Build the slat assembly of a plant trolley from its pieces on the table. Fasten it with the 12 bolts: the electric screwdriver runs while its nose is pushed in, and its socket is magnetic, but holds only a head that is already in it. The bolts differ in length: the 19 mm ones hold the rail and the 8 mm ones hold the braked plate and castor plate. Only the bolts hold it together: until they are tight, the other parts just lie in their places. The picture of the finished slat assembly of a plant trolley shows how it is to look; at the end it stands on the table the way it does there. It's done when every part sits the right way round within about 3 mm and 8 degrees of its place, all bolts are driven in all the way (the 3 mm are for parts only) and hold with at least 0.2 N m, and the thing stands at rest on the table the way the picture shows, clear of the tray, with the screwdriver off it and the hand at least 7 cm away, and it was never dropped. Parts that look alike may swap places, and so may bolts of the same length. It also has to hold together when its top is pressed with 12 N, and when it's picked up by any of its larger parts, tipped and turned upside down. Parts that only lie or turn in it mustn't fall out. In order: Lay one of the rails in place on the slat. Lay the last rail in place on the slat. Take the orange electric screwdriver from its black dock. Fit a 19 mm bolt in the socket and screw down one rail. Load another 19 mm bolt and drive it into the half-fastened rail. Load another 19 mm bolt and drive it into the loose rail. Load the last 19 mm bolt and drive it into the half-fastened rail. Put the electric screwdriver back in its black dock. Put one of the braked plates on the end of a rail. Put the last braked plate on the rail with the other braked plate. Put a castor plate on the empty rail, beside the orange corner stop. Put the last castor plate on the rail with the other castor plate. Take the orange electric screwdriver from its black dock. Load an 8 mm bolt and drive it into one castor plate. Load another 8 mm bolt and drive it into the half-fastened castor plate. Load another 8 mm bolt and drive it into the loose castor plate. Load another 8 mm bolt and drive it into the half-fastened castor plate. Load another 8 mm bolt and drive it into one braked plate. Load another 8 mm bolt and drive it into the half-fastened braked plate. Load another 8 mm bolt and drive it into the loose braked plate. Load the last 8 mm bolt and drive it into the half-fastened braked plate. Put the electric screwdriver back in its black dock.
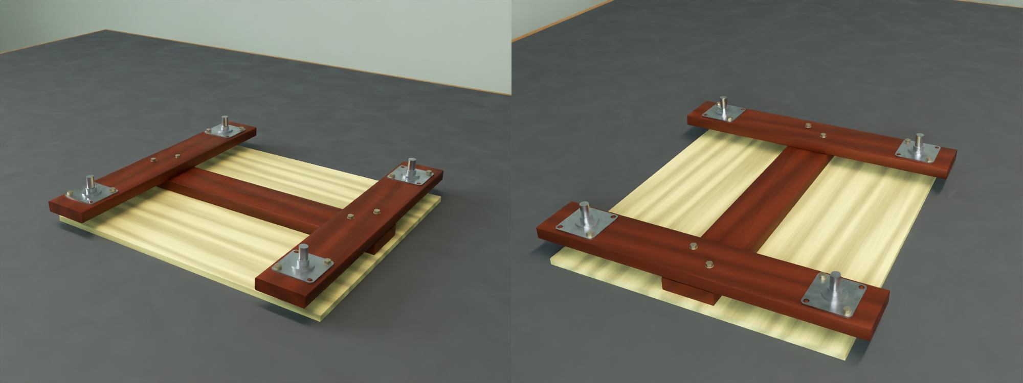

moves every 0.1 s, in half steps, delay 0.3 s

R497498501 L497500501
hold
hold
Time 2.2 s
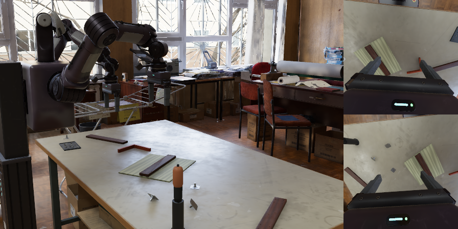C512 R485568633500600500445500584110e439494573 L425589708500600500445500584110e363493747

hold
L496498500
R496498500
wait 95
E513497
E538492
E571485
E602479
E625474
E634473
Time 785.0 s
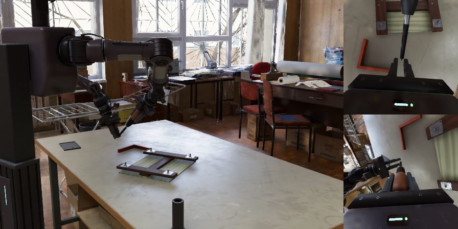C512 R450604723442571541547570446034e487515627 L426634741543586471443501418016e331536756

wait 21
R497498492494506499500 L492496503
R493498483484514499500 L486496508498498501500
R488496469472528498500 L472498515496492505500
R485494454459540495500 L456500521494482509496
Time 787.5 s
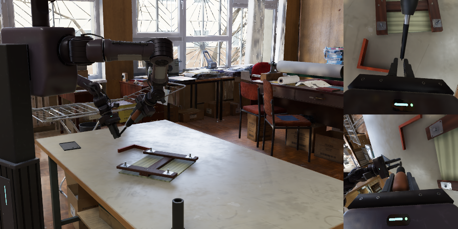C512 R450604723442571541547570446034e487515627 L426634741543586471443501418016e331536756

R483496441451552493500 L439506528490464517500
R481496435447560491500 L426512533487448526500
R480496431449564487500e498482511 L418516536483434532506
R480494431454568484500 L415520539483426534500
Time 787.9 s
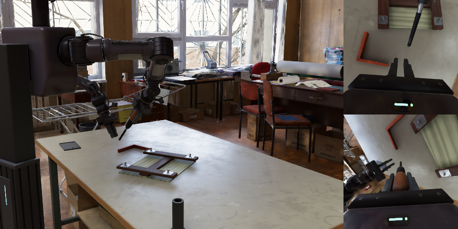C512 R448604717452581535535554424034e488513624 L420634744541587472449496414016e326535757

R480496431460570482500 L417522539483422534500
R482496434463570479500e494484546 L418522536484418533500
R484500440469562480500 L419520538489418530500
R487508448477552482500 L419520541492418530500
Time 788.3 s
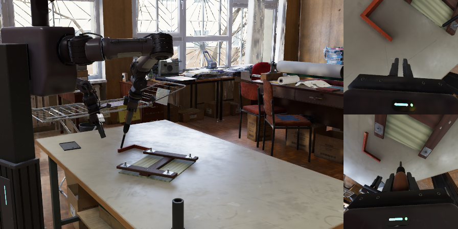C512 R444603702476595520493519402034e487509624 L403637753533592479498478402012e316536756

R490518465485534486500 L417520539494416529500
R494524482491518494500 L419518538496416525500
R497522490496508498500 L421518537499416523500
R498514494 L421520537503414522500
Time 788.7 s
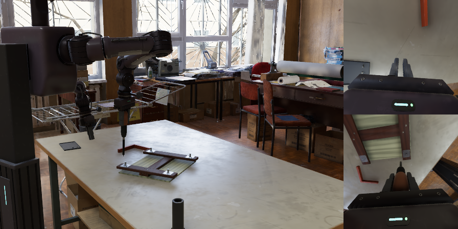C512 R441604689496600504449502414034e486507633 L385642762521597487561477425012e308537755

R498506497 L424522534504422519500
L433524530504432517500
L452526522504448512500
L471528511505468507500
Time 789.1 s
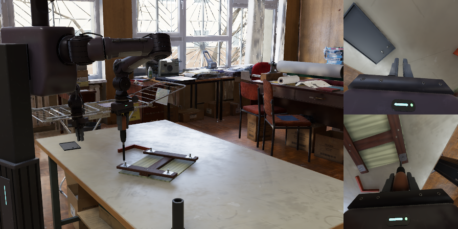C512 R441609687500600500442500418034e486510637 L367647770508600495598491480012e301539752

L488522504502484503500
L497514500
L502506499
hold
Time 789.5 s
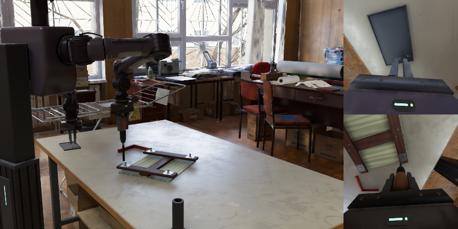C512 R440609687500600500442500418034e486510637 L355653776500600500598500520012e299542750

hold
hold
hold
hold
hold
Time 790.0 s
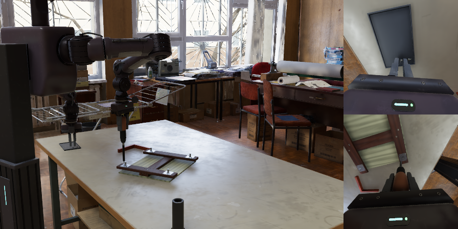C512 R441609687500600500442500418034e486510637 L355656776500600500598500522012e300543750

hold
hold
hold
hold
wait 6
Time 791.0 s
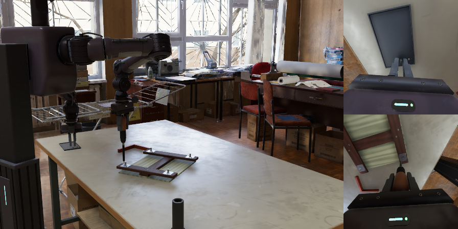C512 R441609687500600500442500418034e486510637 L355656776500600500598500522012e300543750

hold
hold
hold
hold
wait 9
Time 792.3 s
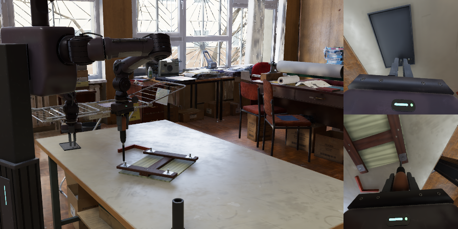C512 R441609687500600500442500418034e486510637 L355656776500600500598500522012e300543750

hold
hold
hold
hold
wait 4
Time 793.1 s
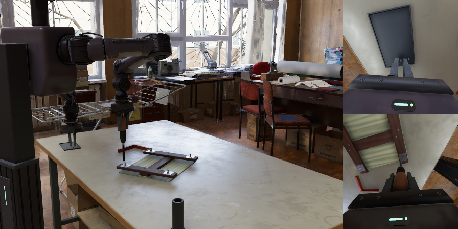C512 R441609687500600500442500418034e486510637 L355656776500600500598500522012e300543750

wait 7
R502498496 L499504498502502499500
R504500495 L499512496502504499500
R503502493 L499514496e515504504
R501504494 L500512497
L500506500
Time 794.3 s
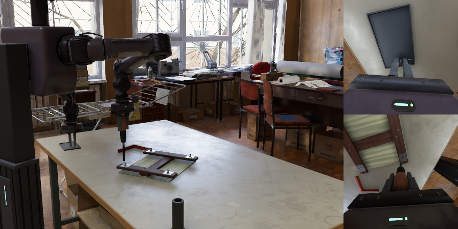C512 R441609687500600500442500418034e486510637 L355657776500600500598500521012e300543750

R500502497
hold
R500498497
R502498499
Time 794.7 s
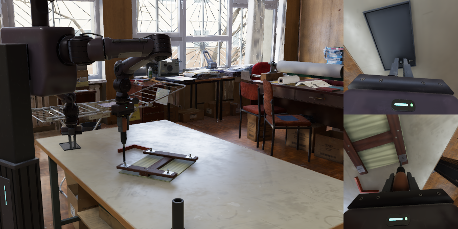C512 R441610686500600500442500418034e486511636 L355659776500600500598500520012e301544750

R501498502
R498498501
R494498499
R495498496
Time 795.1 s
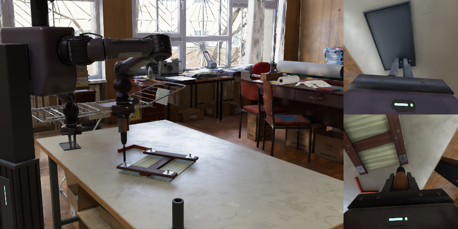C512 R442611686500600500442500418034e486511636 L355659776500600500598500520012e301544750

R498498494
R503498493
R504498495
R503498500
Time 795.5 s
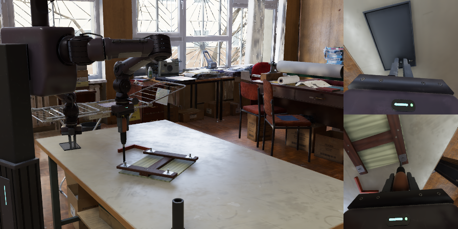C512 R441611686500600500442500418034e486511636 L355659776500600500598500520012e301544750

R501500502
R498498501
R496498501
R496498498
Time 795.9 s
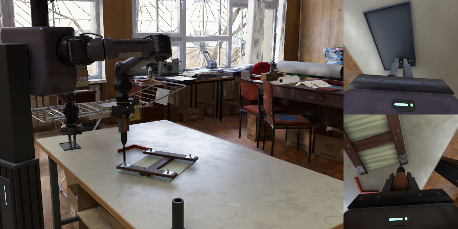C512 R442611686499600500442500418034e486511635 L355659776500600500598500520012e301544750

R497496495502500499500
R501496494
R504498495
R504498499e500494503
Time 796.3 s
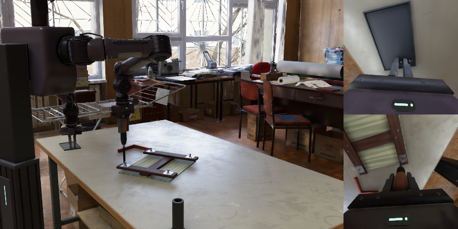C512 R441611686500600500442500418034e486511637 L355659776500600500598500520012e301544750

R502496503
R498496504
R496498501
R495498496
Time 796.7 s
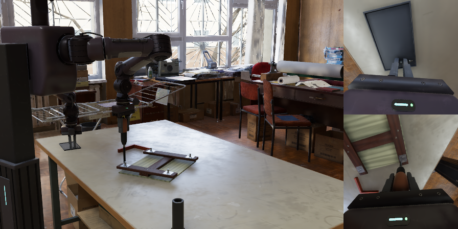C512 R442611686500600500442500418034e486511635 L355659776500600500598500520012e301543750

R497500492
R501500494
R502498499
R502498499
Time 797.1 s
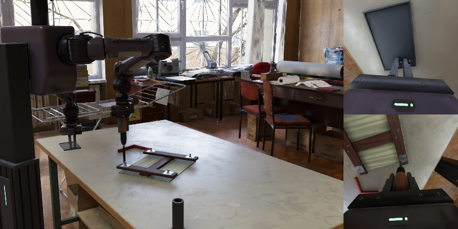C512 R441611686500600500442500418034e486510637 L355659776500600500598500520012e302543750

hold
hold
hold
hold
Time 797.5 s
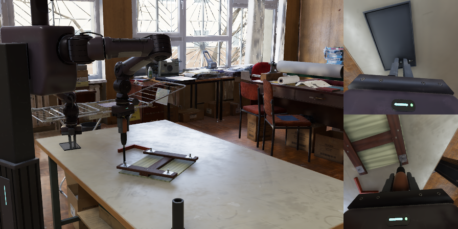C512 R441612686500600500442500418034e486511636 L355659776500600500598500520012e302543750

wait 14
L499500498500500500488
R500500500
R500504500
R500506500
R499508498
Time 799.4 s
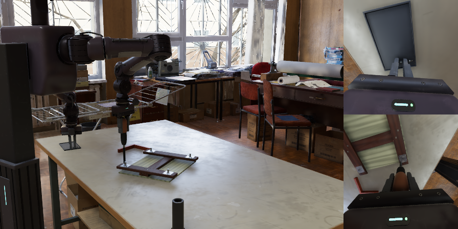C512 R441612686500600500442500418034e486511636 L355659776500600500598500520012e302543750

R499508498
R502508499
hold
hold
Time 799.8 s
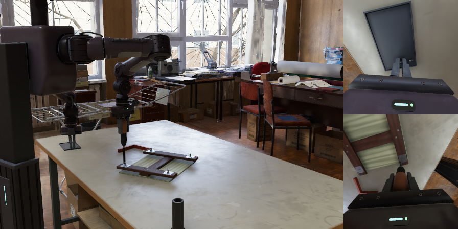C512 R441613686500600500442500418034e486511637 L355659776500600500598500520006e302543750

hold
hold
hold
hold
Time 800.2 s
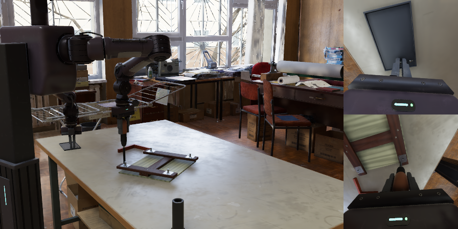C512 R441613686500600500442500418034e486512637 L355659776500600500598500520006e302543750

hold
L500498497
R499506498 L502494499
R499508498 L500488500
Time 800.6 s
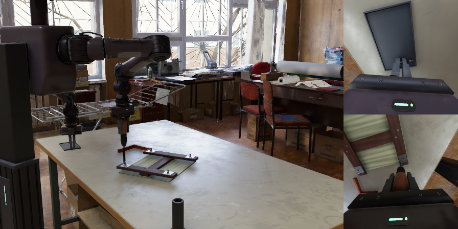C512 R441613686500600500442500418034e486512637 L355659776500600500598500520006e302543750

L496484508
R500508497 L492488516
L492498516
L495508511
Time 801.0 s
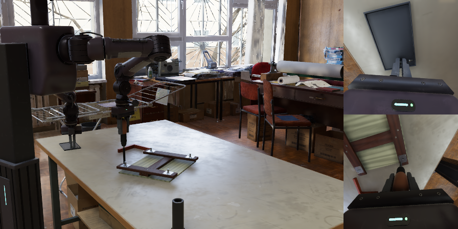C512 R441613686500600499442500418034e485512638 L355658776500600500598500520006e301543751

L498510504
L500508500
hold
L500500497500500500515
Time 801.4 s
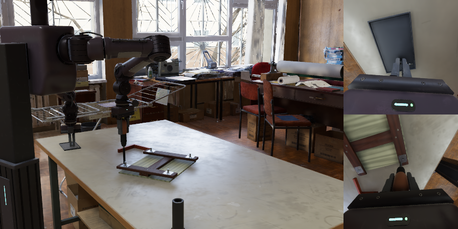C512 R441613686500600499442500418034e486512638 L354658780500600500598500520006e302542751

L499498498500500500506
hold
hold
hold
